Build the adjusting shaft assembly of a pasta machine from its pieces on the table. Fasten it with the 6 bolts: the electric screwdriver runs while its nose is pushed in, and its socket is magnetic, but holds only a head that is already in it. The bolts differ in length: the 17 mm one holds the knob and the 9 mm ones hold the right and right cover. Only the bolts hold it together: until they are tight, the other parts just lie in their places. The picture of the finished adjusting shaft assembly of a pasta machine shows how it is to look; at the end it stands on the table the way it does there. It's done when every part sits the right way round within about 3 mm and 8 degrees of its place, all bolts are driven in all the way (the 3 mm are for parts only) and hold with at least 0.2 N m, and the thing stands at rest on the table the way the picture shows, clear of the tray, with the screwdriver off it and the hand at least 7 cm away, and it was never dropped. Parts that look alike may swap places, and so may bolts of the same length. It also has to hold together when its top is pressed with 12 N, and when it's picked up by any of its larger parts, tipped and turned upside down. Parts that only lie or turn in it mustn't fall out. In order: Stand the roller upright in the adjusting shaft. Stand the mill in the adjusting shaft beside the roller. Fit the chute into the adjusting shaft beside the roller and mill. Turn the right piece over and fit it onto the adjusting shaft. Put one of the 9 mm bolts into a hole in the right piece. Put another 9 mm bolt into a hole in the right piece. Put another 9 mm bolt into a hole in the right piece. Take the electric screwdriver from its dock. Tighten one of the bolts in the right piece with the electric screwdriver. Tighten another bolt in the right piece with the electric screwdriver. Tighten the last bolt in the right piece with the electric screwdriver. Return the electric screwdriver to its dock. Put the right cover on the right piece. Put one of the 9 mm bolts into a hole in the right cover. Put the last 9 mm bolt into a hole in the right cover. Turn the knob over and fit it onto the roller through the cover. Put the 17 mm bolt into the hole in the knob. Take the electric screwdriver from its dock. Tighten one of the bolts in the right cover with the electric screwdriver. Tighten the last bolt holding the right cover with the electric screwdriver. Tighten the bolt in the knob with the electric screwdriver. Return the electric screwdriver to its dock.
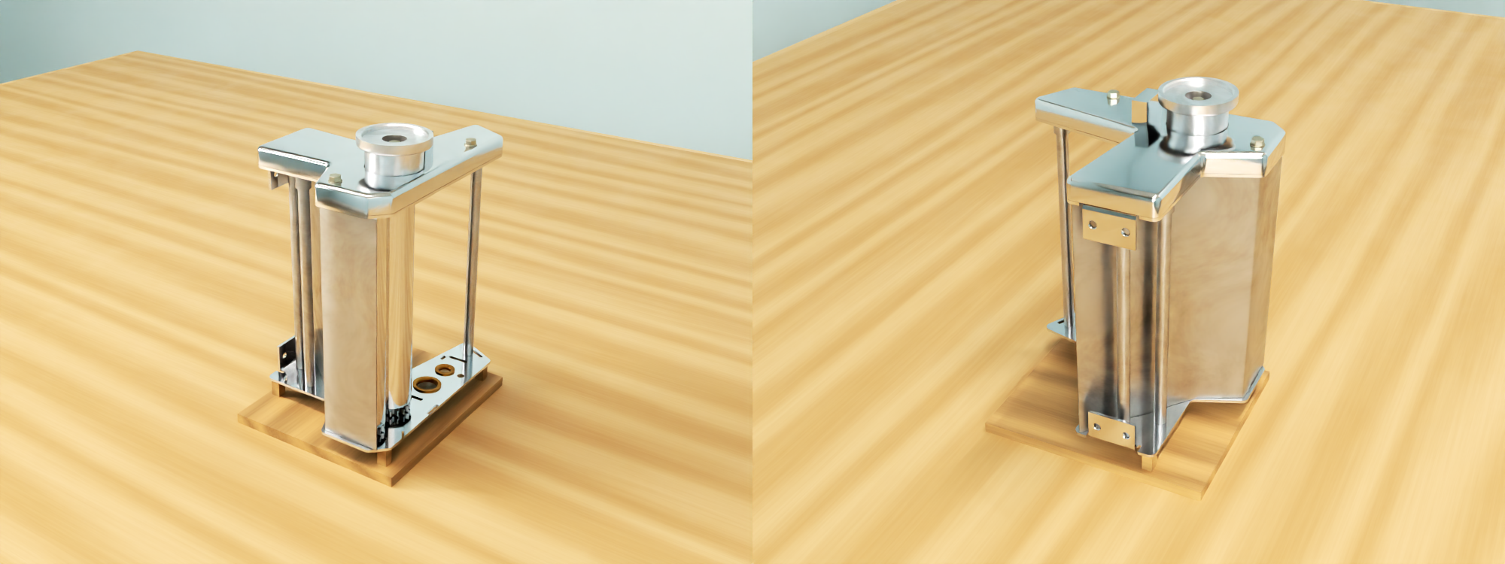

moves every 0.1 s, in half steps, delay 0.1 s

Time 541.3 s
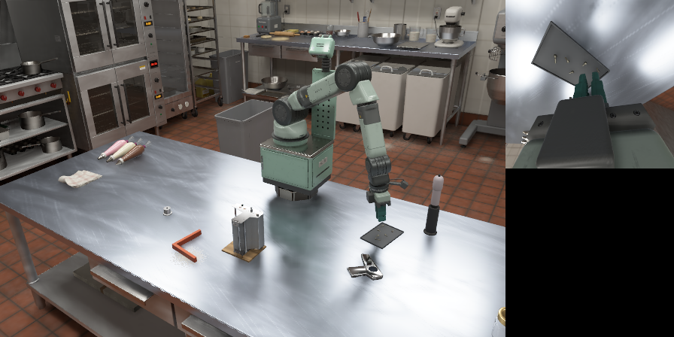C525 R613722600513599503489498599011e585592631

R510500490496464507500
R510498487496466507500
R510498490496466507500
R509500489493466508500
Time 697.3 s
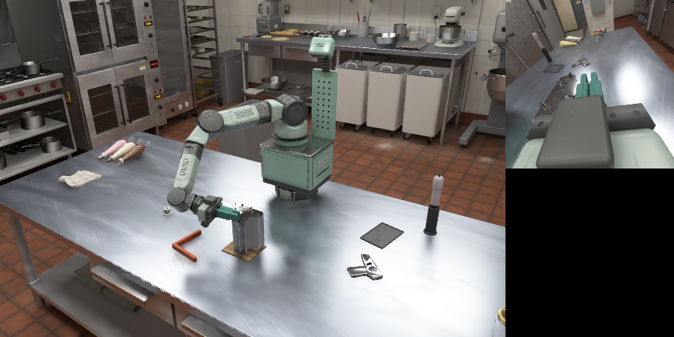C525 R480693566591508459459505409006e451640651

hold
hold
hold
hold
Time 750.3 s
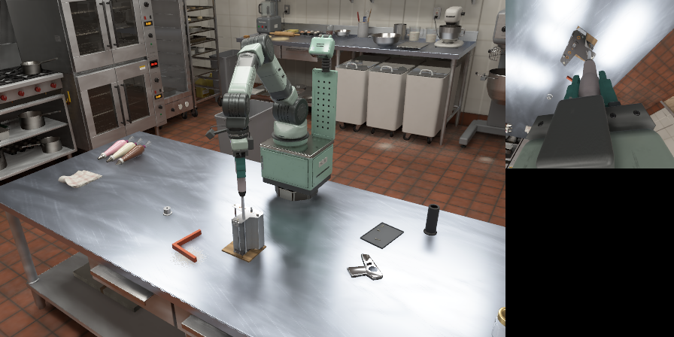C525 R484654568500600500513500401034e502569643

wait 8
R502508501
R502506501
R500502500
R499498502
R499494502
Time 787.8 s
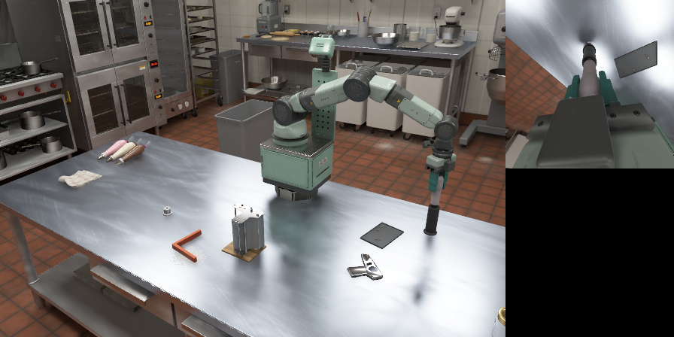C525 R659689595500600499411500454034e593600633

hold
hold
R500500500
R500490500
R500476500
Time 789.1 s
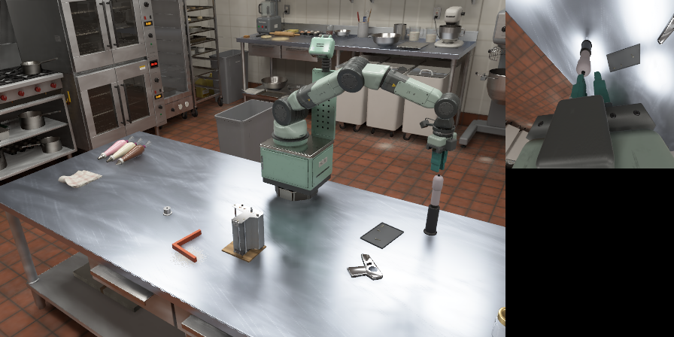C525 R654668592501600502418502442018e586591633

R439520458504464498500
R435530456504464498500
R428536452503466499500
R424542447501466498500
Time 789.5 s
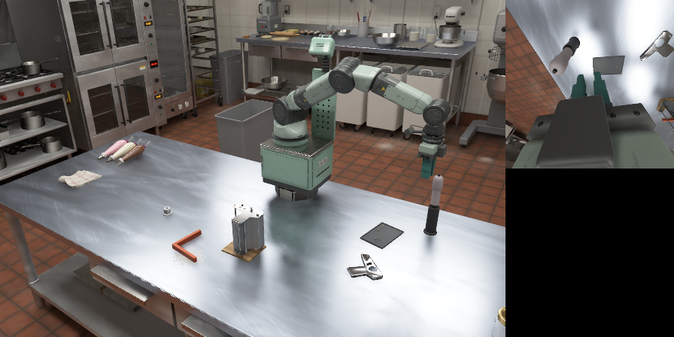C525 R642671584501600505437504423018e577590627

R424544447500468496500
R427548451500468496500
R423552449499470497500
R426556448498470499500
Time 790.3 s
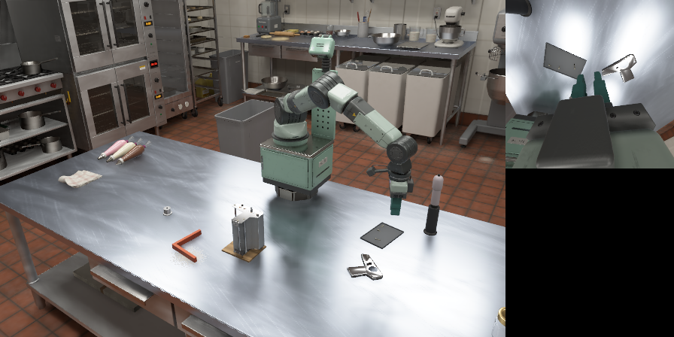C525 R609694561502600505480506402018e558600612

R436564454494466499500
R442564460496466500500
R453556466495468501500
R462548474495472501500
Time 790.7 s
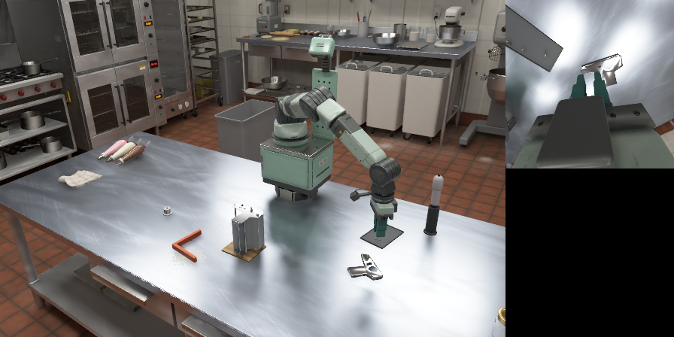C525 R595707551501600503506503400018e550610606

R475536483496480502500
R485524489497488501500
R494512494
R498504499500498500500
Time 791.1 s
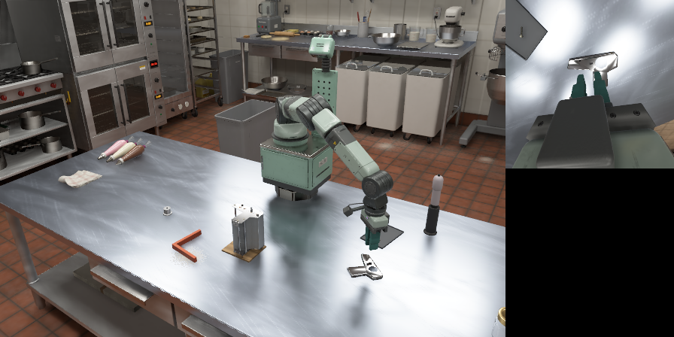C525 R589716547500600500522500402018e548615604

hold
hold
hold
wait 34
R498504499
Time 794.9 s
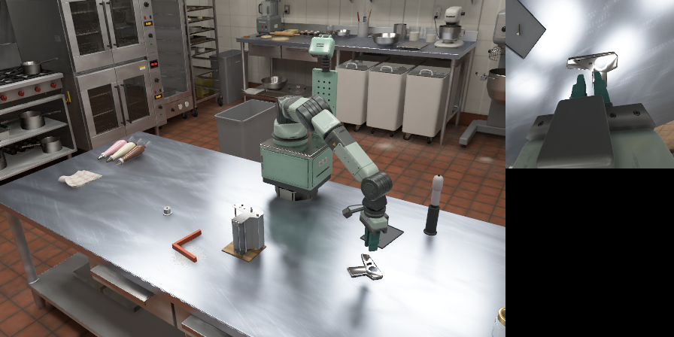C525 R589716547500600500523500403018e548616603

R498512499500502500500
R498526499500504500500
R499538497500504500500
R498546496500504500500
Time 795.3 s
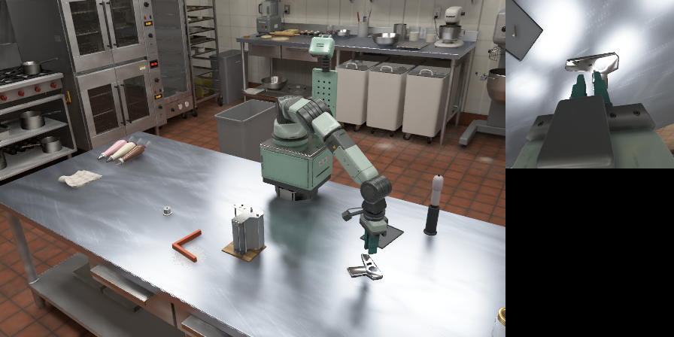C525 R589720547500600501521501402018e548618603

R497548498500506500500
R498542499
R500532500
R500524500
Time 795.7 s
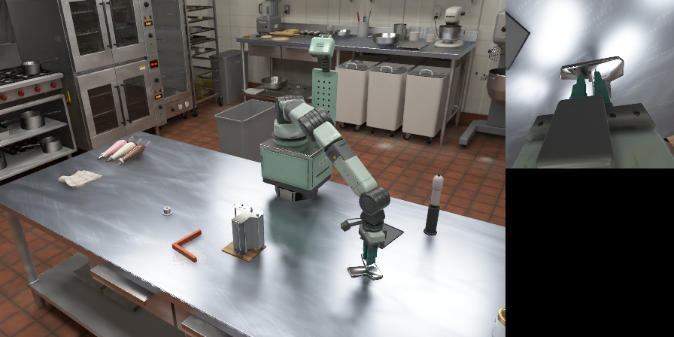C525 R589730546500600501518501402018e549625602

R500514500
R500506500
hold
hold
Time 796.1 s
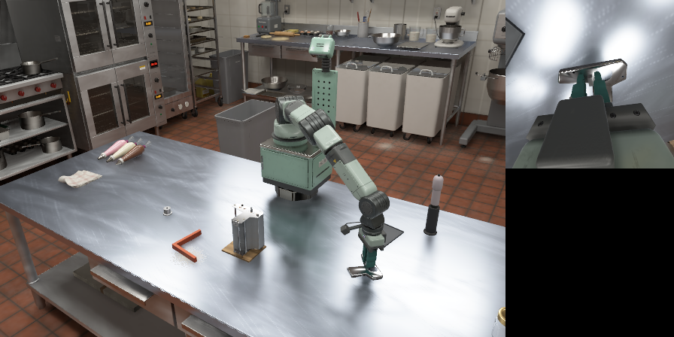C525 R588732546500600501518501402018e550628601

hold
hold
R500500500498500499482
hold
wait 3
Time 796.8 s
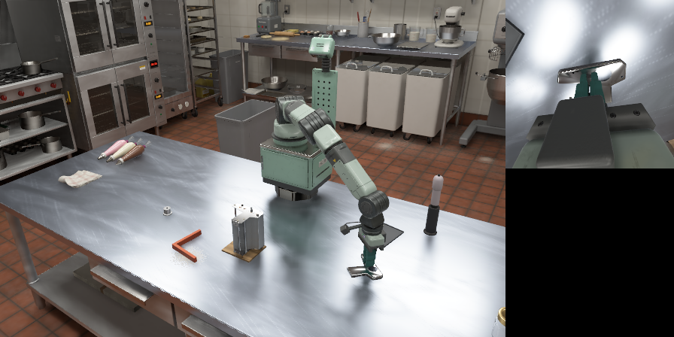C525 R589732546501600500518500402007e549627601

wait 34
R500494500
R497484501
R492466502500498500500
R480448507500494500500
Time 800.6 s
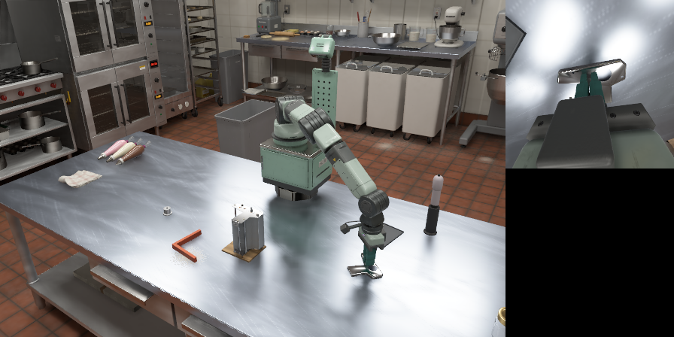C525 R588731547501600500518500402007e549626601

R463436513502488501500e456440509
R445432519502482501500
R431432525500480500500
R423438530500480500500
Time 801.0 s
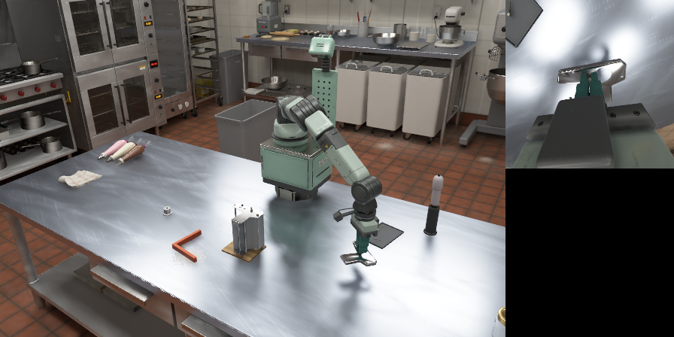C525 R580718549500600500526500404007e540613603

R416444530502482501500
R414448529502484501500
R410452532500484500500
R408454532501484498500
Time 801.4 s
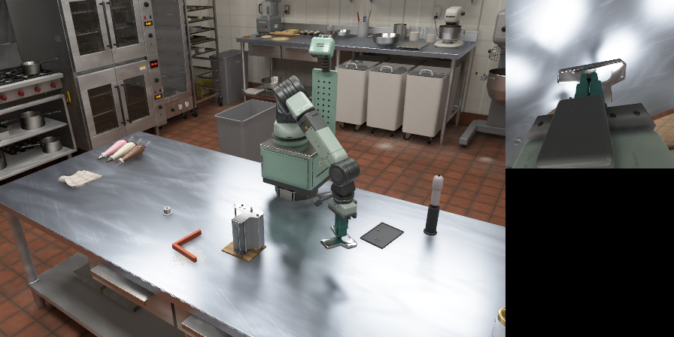C525 R563706555500600500539500408007e526598610

R409456533503484499500
R409456533502486501500
R408458535500486500500
R407462534500486500500
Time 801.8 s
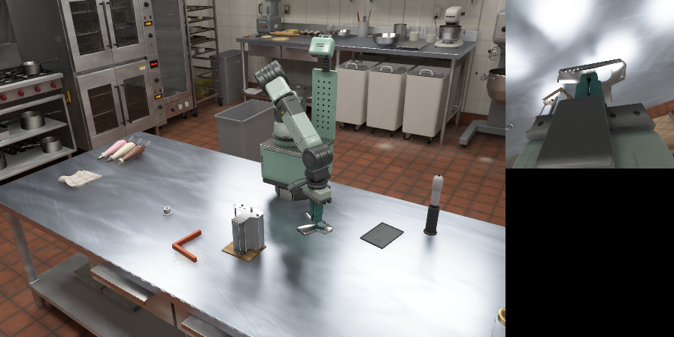C525 R543696563500600500550500413007e511587619

R407464534502486501500
R408466535502486501500
R406466536500484500500
R406466536500482500500
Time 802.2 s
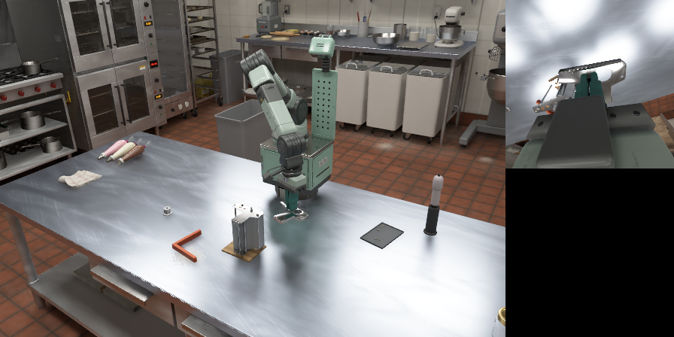C525 R523688570500600500559500419007e499580631

R404472535500482500500
R407480534501480498500
R405488533502478501500
R416500530502478501500
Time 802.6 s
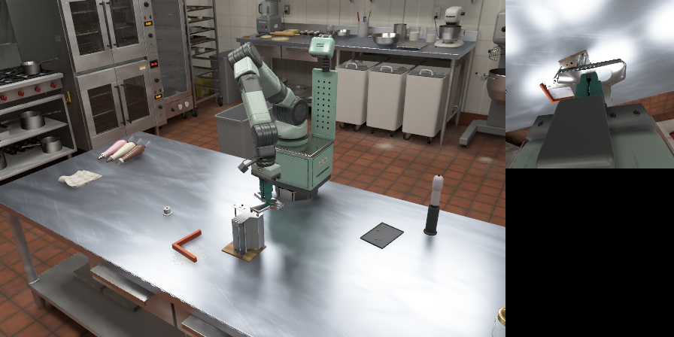C525 R502682578501600500570500429007e489576643

R434514522500482500500
R454524515500486500500
R473526510500492500500
R488522505500496500500
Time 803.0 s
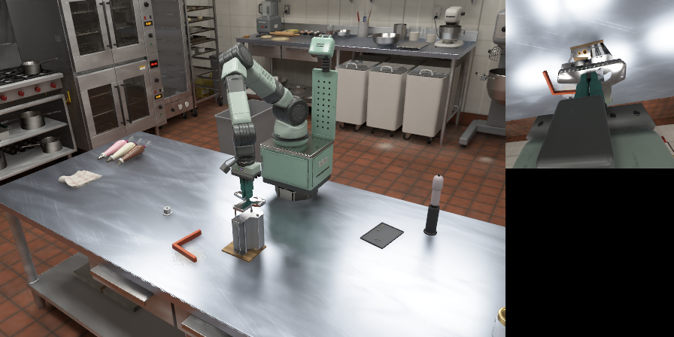C525 R487684583501600501579500439007e481578649

R497514501
hold
hold
hold
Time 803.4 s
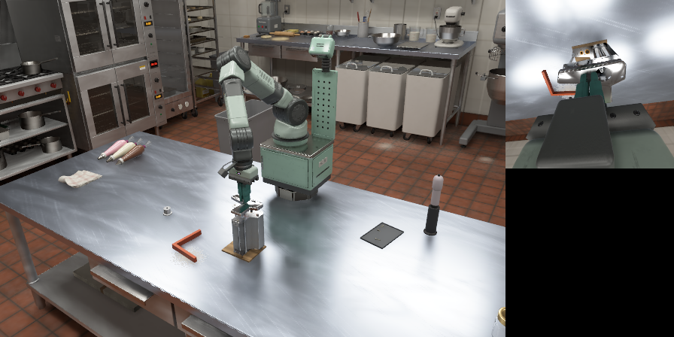C525 R485687583501600501581500441007e479580648

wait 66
R500502500
R500504500
R498506499
R498510499
R500512500
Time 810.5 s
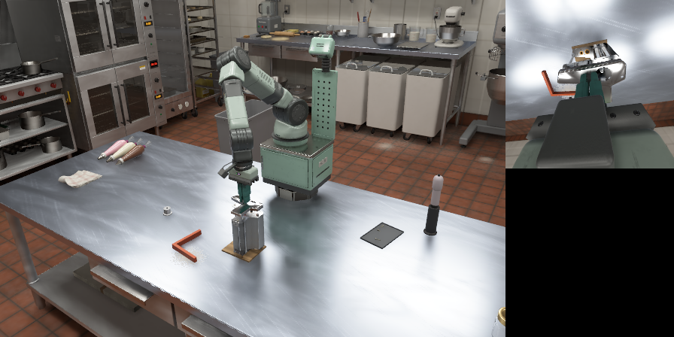C525 R485688583501600501581500441007e479580648

R500512500
R500508500
R500506500
hold
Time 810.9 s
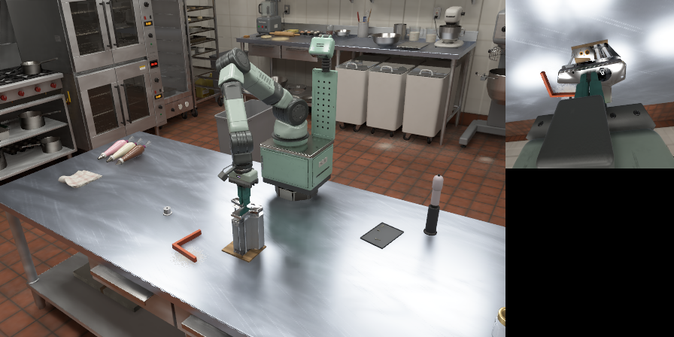C525 R485690583501600501581500441007e479582647

hold
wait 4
R498500499
hold
hold
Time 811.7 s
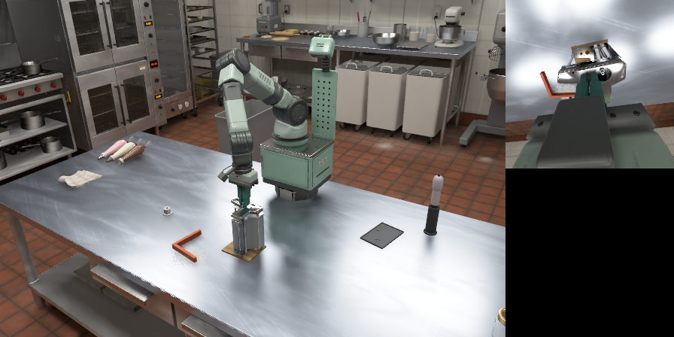C525 R485691583501600501581500441007e479582647

R500502500
hold
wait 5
R501502498
R500506500
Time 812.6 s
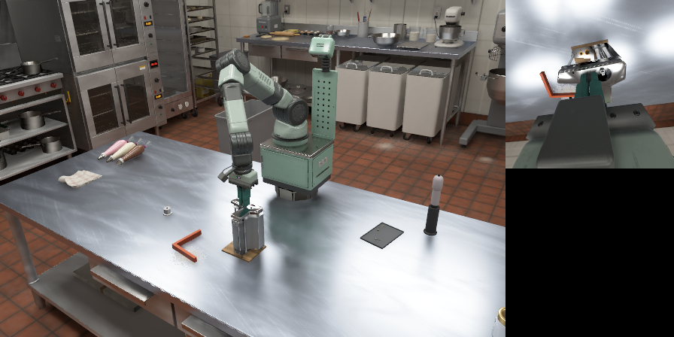C525 R485691583501600501581500441007e479582647

R500508500e493508500
R500508500
R500508500
R500508500
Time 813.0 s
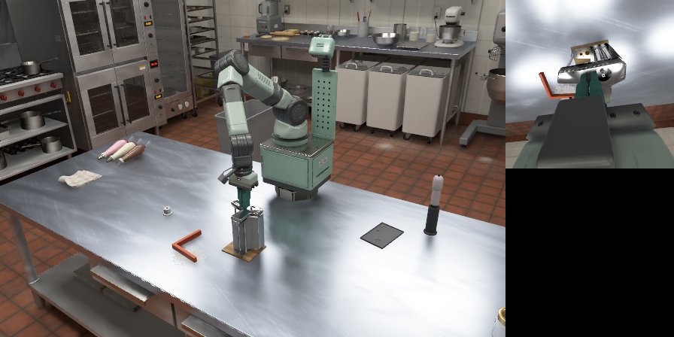C525 R485693583501600501581500441007e478583646

R500508500
hold
R500500500
hold
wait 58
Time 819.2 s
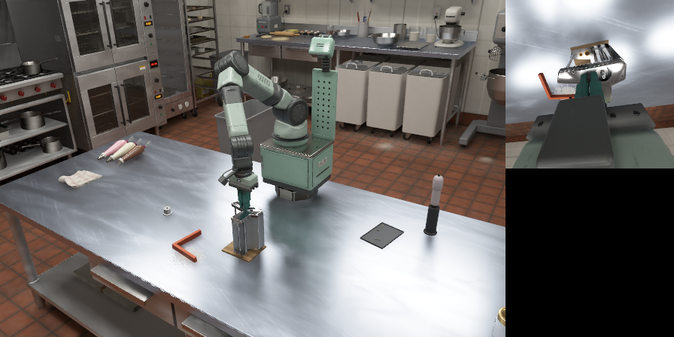C525 R485694583501600501581500441007e477584646

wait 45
R500500500500500500514
R500500500500500500509
hold
hold
hold
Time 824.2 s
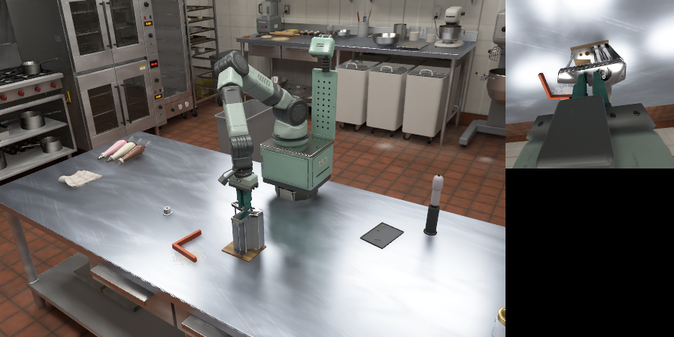C525 R485694583501600501581500441016e477584646

R500494500
R500488500
R504478500
R511470501500496500495
